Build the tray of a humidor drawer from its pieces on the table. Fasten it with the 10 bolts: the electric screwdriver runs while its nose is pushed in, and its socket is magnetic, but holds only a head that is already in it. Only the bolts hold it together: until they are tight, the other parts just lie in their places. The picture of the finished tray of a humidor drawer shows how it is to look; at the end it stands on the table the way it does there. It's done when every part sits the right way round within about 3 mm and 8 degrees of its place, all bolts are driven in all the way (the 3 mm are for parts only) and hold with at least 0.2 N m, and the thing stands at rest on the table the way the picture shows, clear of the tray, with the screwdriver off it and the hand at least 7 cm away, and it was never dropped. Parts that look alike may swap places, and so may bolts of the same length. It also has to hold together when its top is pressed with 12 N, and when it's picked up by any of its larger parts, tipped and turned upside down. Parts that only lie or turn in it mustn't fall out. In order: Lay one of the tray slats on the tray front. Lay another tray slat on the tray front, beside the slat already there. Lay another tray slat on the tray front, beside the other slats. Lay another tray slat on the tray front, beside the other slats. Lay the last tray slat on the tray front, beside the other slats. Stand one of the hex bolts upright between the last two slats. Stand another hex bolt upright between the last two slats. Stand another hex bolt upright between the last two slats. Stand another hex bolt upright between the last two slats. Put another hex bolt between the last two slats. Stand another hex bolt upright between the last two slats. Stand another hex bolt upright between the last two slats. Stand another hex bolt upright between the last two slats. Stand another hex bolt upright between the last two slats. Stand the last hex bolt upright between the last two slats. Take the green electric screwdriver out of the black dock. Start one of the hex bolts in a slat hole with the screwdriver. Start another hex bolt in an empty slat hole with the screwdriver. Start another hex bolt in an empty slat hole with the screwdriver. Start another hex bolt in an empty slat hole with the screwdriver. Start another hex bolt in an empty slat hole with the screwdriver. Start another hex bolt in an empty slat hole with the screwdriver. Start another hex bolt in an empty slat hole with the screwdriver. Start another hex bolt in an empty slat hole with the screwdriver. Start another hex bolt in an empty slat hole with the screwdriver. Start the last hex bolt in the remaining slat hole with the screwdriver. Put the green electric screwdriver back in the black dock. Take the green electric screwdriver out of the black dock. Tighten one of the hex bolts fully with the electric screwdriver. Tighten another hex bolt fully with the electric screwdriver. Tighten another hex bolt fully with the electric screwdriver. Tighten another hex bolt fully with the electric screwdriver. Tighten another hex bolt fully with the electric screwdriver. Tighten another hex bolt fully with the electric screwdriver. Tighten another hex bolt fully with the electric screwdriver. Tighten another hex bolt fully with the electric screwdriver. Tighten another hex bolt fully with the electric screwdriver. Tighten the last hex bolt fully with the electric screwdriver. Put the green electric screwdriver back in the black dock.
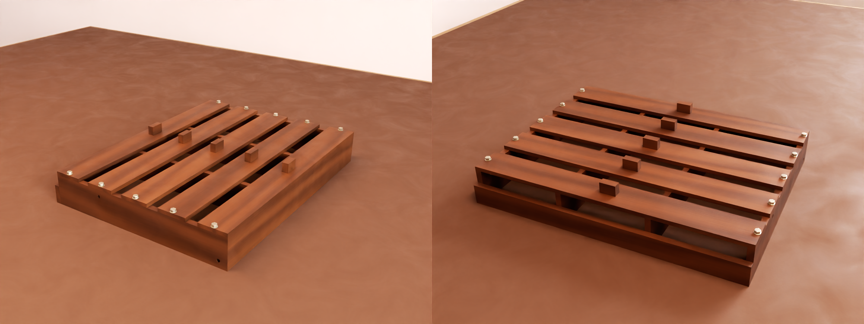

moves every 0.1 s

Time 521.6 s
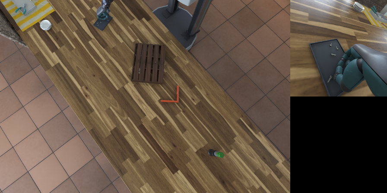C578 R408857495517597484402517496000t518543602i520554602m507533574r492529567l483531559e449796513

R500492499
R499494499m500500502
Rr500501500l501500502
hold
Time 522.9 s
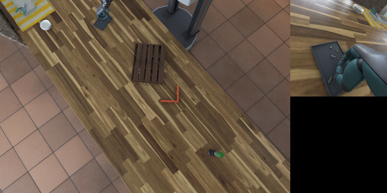C578 R409854493517597484402517496000t518543602i520554602m507533577r492530569l483531562e450793512

R508495485
R511494481501500500500
R514493475501501500500
R517492470
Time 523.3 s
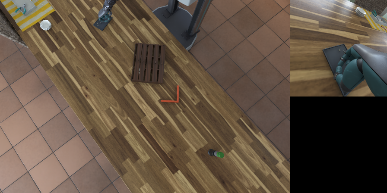C578 R414851484517597485401517497000t518543602i520554602m507533577r492530569l483531562e454791506

R520490465501501500500
R522489461
R524490457501501499500
R524490456501501499500i500499500
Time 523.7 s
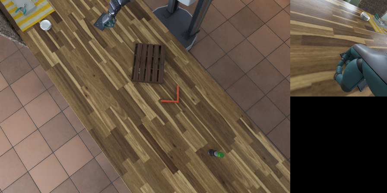C578 R424847467517598487401517499000t518543602i520554602m507533577r492530569l483531562e463787492

R526490455501501500500
R526491456501501500500
R526491456501501499500
R526492457501500499500
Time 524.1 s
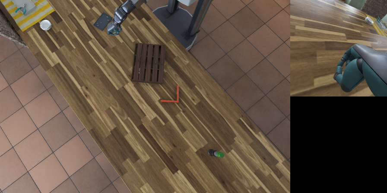C578 R436843448517598489401517501000t518543602i520554603m507533577r492530569l483531562e472784475

R527492456501500499500
R527493455501501499500
R527493455501501499500
R527495456501501500500
